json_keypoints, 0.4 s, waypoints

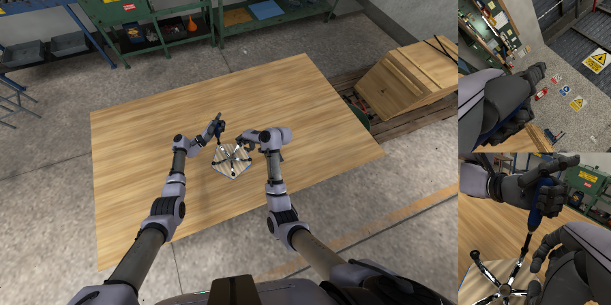R 509 -113 177, -18 29 -94, 81 59 3, 2, tips 15 34 108, 22 59 109, 5 44 74, -11 40 66, -27 37 59. L 590 -53 250, -17 -98 9, -97 15 -19, 0, tips 66 -95 79, 21 -40 73, 5 -39 73, -11 -36 71, -28 -44 73. Base. Camera 216 -7 890, 36 -4 -93, -12 -99 0
{"right": {"points": [530.5, -147.4, 290.0, 500.4, -119.0, 176.8, 518.0, -106.3, 177.4], "thumb": [15.2, 34.3, 108.2], "index": [21.9, 58.6, 109.5], "middle": [5.0, 43.6, 73.9], "ring": [-11.3, 40.2, 65.6], "little": [-27.0, 37.2, 59.0]}, "left": {"points": [610.7, 64.4, 238.6, 580.3, -51.8, 247.8, 599.7, -54.8, 251.6], "thumb": [65.8, -94.5, 79.4], "index": [21.2, -40.3, 72.9], "middle": [5.0, -38.8, 72.6], "ring": [-10.8, -35.7, 70.8], "little": [-28.0, -43.6, 72.8]}, "base": [0.0, 0.0, 0.000]}

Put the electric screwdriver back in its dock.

{"right": {"points": [525.0, -136.8, 301.2, 500.5, -120.1, 184.4, 512.1, -102.4, 186.5], "thumb": [15.3, 34.9, 108.1], "index": [21.5, 58.1, 109.4], "middle": [5.0, 43.7, 73.4], "ring": [-11.4, 40.3, 65.8], "little": [-27.2, 37.2, 59.1]}, "left": {"points": [557.6, 66.2, 268.9, 510.9, -43.0, 289.1, 529.1, -47.7, 295.9], "thumb": [64.3, -95.4, 79.5], "index": [21.3, -40.9, 68.5], "middle": [5.0, -40.6, 67.2], "ring": [-10.9, -38.0, 65.6], "little": [-28.2, -43.5, 71.3]}, "base": [-0.1, -0.2, 0.000]}
